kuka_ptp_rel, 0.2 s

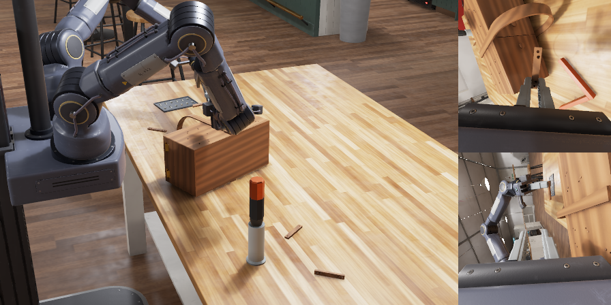R joints 23 47 12 108 58 63 -60, 428 -51 1013, 0 99 -17, 0 -17 -99, 24. L joints 41 54 33 86 -2 53 -26, 509 195 918, 1 -72 -70, 15 69 -71, 11. Torso joints 580. Base. Camera -86 -1660 1673, 30 85 -44, 94 -34 -1

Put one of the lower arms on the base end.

R: PTP_REL {A1 0.09, A2 4.72, A3 3.06, A4 -1.01, A5 3.85, A6 0.80, A7 -3.18}
L: PTP_REL {A1 2.69, A2 1.27, A3 5.12, A4 4.30, A5 6.59, A6 -0.99, A7 -0.74}
L: GRIP(0.1)
